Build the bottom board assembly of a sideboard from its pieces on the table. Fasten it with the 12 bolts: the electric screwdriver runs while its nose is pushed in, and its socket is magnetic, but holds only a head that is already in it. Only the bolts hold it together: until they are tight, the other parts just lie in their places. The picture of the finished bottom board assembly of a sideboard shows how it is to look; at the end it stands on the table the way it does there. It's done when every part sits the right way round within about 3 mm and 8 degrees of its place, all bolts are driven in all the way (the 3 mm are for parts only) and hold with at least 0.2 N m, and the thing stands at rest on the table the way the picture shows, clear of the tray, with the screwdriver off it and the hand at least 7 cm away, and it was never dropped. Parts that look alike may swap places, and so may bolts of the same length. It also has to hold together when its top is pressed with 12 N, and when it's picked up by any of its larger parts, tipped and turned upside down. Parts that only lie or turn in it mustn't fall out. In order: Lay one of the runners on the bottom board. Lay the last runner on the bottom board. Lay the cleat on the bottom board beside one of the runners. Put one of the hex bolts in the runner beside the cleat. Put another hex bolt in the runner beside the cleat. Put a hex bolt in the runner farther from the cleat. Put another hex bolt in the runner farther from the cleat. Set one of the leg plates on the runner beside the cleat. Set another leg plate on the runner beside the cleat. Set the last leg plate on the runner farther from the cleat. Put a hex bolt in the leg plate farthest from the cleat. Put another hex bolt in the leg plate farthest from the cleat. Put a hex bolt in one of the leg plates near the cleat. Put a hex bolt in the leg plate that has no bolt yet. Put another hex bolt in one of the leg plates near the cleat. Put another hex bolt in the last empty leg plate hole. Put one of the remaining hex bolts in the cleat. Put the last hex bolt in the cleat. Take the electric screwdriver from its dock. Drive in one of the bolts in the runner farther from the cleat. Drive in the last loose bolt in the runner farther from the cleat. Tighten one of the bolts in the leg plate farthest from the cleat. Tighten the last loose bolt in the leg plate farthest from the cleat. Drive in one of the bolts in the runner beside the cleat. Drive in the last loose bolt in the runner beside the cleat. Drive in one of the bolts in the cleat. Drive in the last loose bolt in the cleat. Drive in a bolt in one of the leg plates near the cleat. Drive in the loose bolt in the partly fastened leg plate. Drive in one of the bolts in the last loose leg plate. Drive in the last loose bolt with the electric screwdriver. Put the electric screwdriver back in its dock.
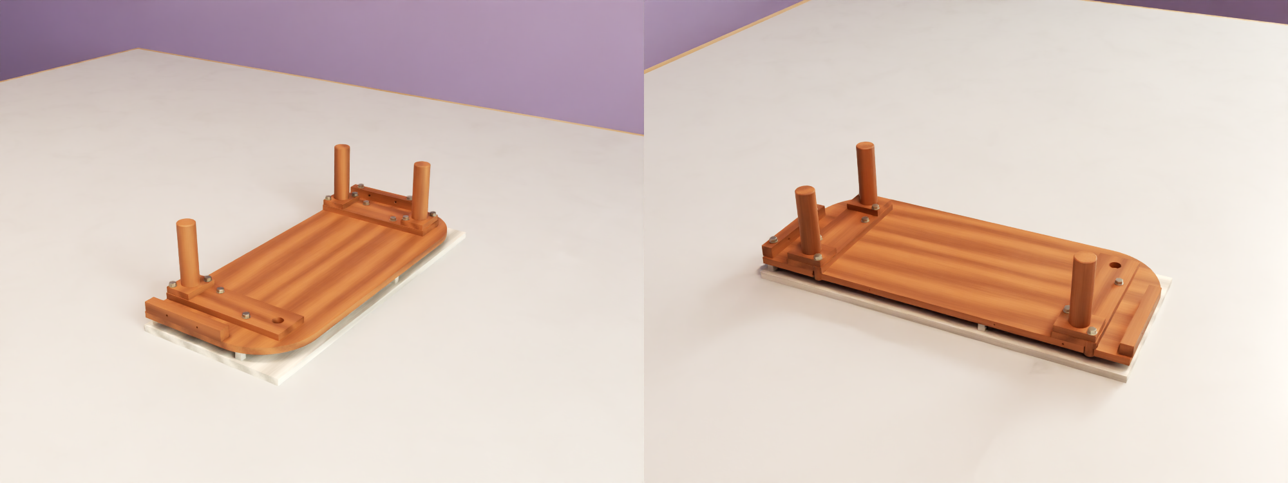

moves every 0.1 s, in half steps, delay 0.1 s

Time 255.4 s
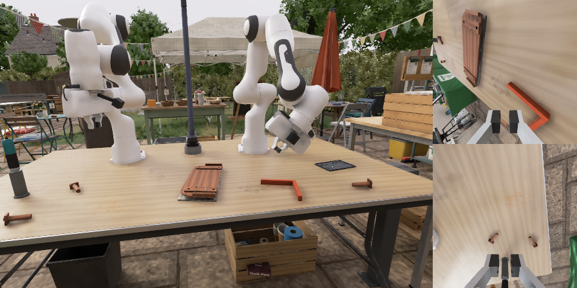C515 R401527434500600500484500401015e376427540 L562561465437577489574564522011e566431541

L564502503524440510500
L565502505522440511500
L563502506523442512500
L564504508521440513500
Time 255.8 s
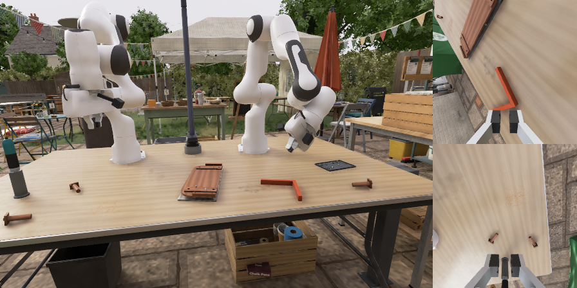C515 R401527434500600500484500401015e376427540 L575561466439575474550562561011e569431543

L563506510519440514500
L562506513519440514500
L561504511518440515500
L562506513516440516500
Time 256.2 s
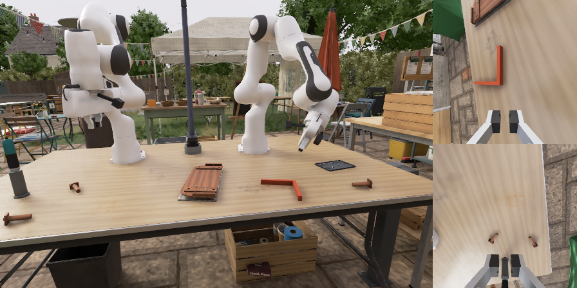C515 R401527434500600500484500401015e376427540 L588562468445573460511554584011e572431544

L563508518514440517500
L563510522515438519500
L561510523513438520500
L563514522511438519500
